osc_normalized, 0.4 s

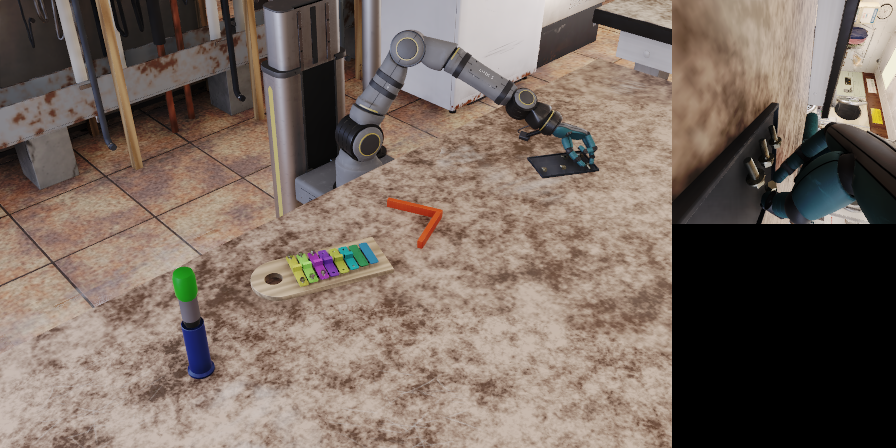R 537 328 15, 72 -21 -66, 39 91 13, 5, tips 12 27 104, 13 52 105, 5 37 62. Base. Camera 1349 -1155 967, -63 52 -58, 65 76 -3

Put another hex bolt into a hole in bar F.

[0.005, -0.003, -0.002, 0.011, -0.003, 0.000, 1.00, 0.006, 0.036, 0.003, 0.000, -0.021, 0.006, 0.000, 0.000, 0.000, 0.000, 0.000, 0.000]
